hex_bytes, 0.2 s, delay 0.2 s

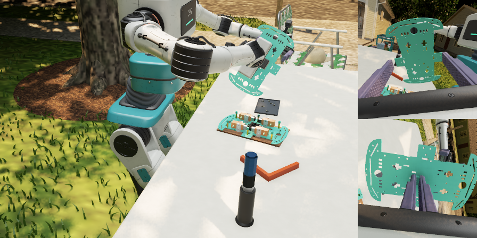R 287 409 1201, 30 40 87, 52 -83 21, 7. L 348 389 1293, -46 -9 -89, -80 -39 45, 113. Base. Camera 658, -1 47 88, 100 1 0

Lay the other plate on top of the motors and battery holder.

800800800800800800FFF7FD7FC7FB8008008001E9800800800
